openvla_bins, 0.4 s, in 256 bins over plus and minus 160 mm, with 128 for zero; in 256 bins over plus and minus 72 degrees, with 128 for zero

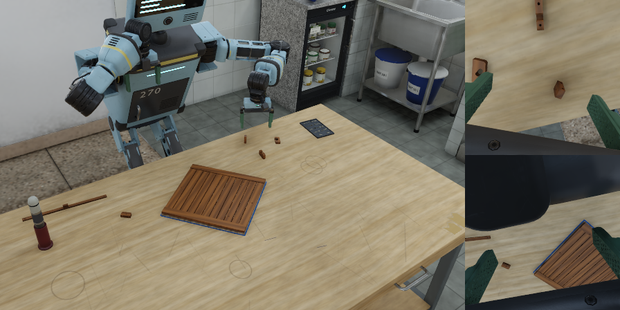R -333 -263 1729, -3 82 57, 82 -31 48, 110. L 101 -130 1997, -3 82 57, -100 3 -8, 110. Base. Camera 1143, 3 -82 -57

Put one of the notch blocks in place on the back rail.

128 128 128 128 128 128 255 130 132 123 128 126 126 162 128 128 128
